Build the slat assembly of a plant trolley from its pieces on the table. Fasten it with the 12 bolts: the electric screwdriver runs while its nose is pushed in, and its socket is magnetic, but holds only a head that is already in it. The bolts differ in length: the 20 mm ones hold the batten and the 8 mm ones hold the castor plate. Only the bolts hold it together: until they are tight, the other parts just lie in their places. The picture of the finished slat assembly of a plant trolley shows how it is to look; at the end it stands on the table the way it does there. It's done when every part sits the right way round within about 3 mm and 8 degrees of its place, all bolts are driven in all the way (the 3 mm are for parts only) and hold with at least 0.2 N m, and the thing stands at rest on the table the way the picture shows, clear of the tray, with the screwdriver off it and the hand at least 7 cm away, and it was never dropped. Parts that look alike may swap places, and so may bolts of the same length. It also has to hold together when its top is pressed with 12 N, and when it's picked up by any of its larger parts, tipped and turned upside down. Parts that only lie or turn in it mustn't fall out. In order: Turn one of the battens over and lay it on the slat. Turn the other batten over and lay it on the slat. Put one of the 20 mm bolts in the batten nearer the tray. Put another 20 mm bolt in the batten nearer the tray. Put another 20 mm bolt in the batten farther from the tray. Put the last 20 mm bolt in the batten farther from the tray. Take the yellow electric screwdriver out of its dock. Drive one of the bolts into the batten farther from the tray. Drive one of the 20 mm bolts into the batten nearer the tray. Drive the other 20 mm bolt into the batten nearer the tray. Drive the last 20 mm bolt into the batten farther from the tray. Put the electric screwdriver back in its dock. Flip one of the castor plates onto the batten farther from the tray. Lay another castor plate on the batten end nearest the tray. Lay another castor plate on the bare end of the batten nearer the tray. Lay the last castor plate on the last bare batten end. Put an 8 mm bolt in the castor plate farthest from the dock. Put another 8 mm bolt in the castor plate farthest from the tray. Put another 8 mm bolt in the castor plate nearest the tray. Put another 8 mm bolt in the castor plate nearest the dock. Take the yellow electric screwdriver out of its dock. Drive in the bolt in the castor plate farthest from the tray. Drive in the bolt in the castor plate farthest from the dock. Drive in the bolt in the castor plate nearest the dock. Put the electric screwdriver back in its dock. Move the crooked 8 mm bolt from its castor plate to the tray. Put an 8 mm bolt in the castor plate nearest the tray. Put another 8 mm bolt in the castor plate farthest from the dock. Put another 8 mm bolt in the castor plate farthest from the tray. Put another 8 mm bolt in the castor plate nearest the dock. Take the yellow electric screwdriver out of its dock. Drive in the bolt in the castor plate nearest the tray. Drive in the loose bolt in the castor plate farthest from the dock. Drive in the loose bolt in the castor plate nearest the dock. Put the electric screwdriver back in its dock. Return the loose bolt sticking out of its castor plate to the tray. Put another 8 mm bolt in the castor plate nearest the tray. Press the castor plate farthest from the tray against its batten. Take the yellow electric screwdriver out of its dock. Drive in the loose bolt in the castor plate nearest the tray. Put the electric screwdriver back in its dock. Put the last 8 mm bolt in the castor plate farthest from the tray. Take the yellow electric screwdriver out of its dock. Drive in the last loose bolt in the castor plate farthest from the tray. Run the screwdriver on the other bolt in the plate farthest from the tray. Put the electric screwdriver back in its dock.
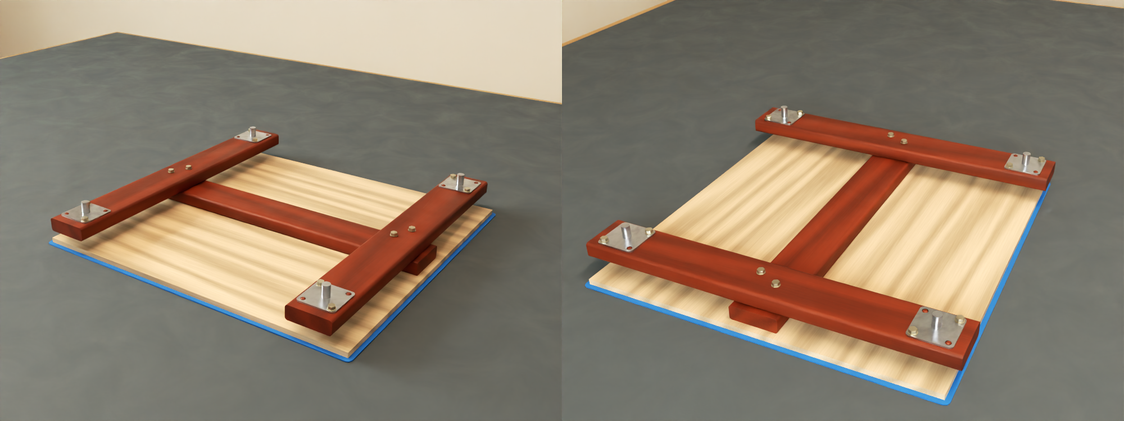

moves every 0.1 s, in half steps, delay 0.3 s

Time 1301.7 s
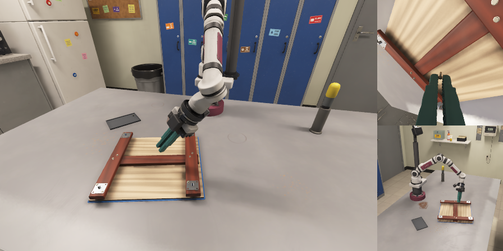C531 R471587363441580513543544421006

R429502579482562497500
R427506579482562497500
R425510579480562497500
R426514583480560499500
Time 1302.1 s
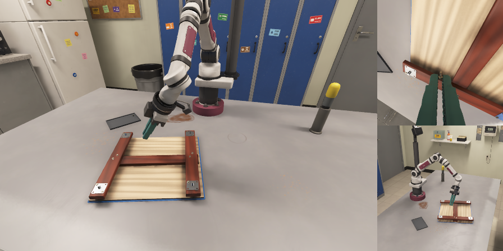C531 R458587378451584524510532406006

R426516583482560499500
R425518577482560497500
R427520573480560497500
R429524573480560499500
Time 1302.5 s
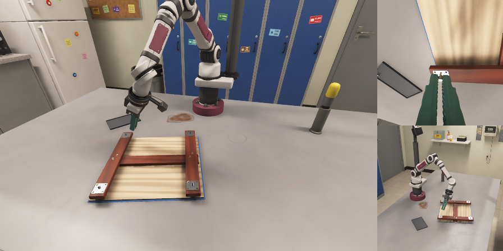C531 R441589398467589530462517409006

R431526571480560499500
R431528569482558497500
R432532567482554499500
R440534560484546499500
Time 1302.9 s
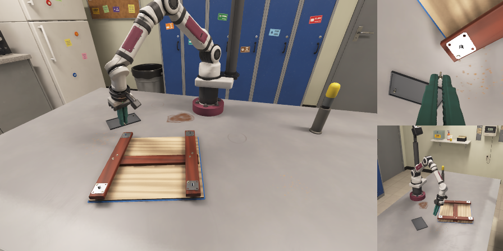C531 R428594411480594529430507429006

R451534549488538501500
R464530535492528501500
R475524522494518500500
R487520511
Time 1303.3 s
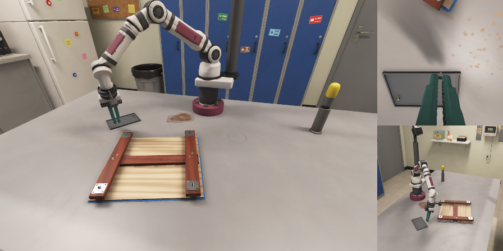C531 R414601426493597521408502461006

R494514504498502502500
R498508502
R498506500
hold
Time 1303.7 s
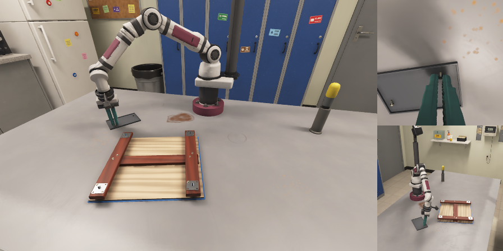C531 R411606429494598519405500469006

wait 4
R500500500500500500514
R500500500500500500505
hold
hold
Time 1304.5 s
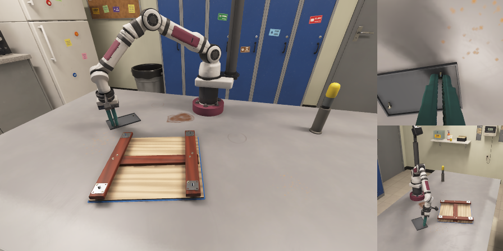C531 R410606429494598519405500469006

hold
hold
R500498502
R498494502
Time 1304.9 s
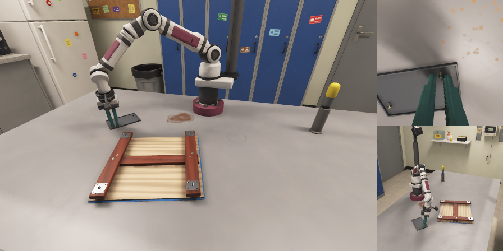C531 R410606429494598519405500469011

R496492502
R498488500
R500486500
R500488500
R500492500
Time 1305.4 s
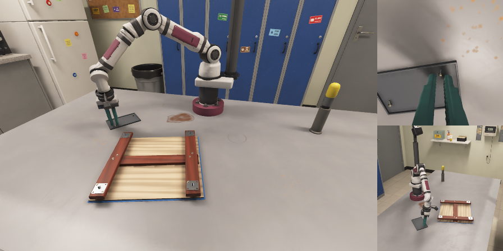C531 R410606429494598519405500469011

R502496500
hold
hold
hold
